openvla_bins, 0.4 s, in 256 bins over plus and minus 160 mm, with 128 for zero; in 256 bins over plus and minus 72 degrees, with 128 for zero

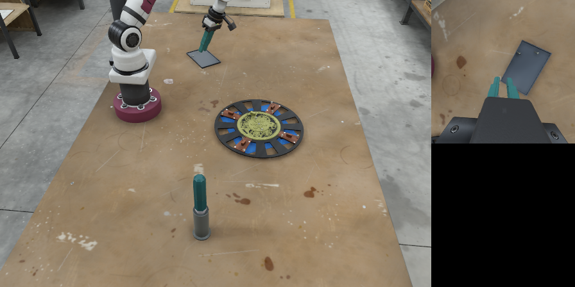R -53 -399 1460, -35 66 66, 58 -40 71, 16. Camera 1563, 0 -72 -69

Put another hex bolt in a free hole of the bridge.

100 114 162 139 95 83 37
